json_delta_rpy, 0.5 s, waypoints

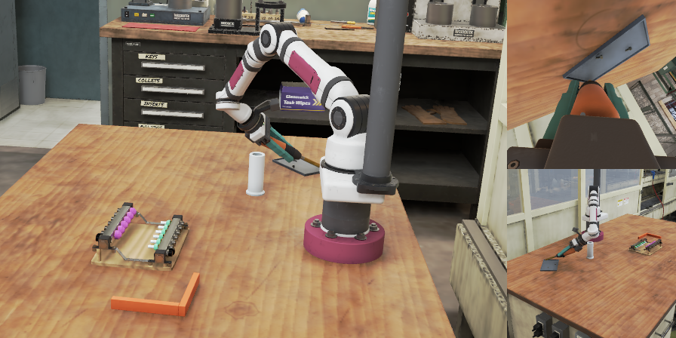R 123 -480 59, -68 -37 -64, 5 -89 46, 32. Camera 150 1472 652, 3 -95 -31, -100 -5 5

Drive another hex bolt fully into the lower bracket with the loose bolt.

{"arm": {"position": {"x": -2.9, "y": -1.8, "z": -3.1}, "rotation": {"roll": 14.4, "pitch": 4.3, "yaw": 7.9}, "grip": 0.00}}
